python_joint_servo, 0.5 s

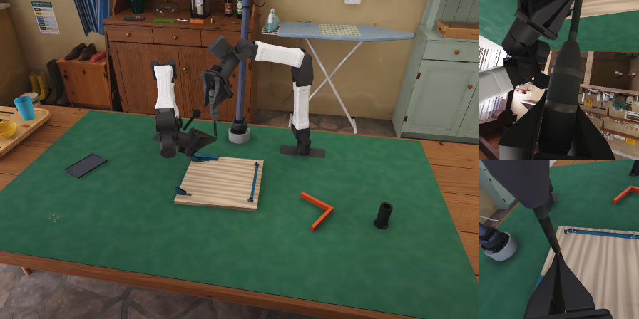R joints 18 13 112 67 29 77, 273 -52 158, -36 81 -47, 91 41 0, 1. L joints 69 4 73 52 127 26, 289 -54 311, 79 -36 -50, 42 91 1, 35. Camera 1441 267 916, -80 -15 -58, -18 98 0
right.servo_j([0.315, 0.219, 1.962, 1.163, 0.498, 1.344])
right.gripper.move(0.001)
left.servo_j([1.207, 0.079, 1.266, 0.911, 2.222, 0.450])
left.gripper.move(0.035)

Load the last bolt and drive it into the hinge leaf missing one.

right.servo_j([0.315, 0.219, 1.963, 1.166, 0.496, 1.344])
right.gripper.move(0.000)
left.servo_j([1.208, 0.052, 1.321, 0.882, 2.219, 0.450])
left.gripper.move(0.025)
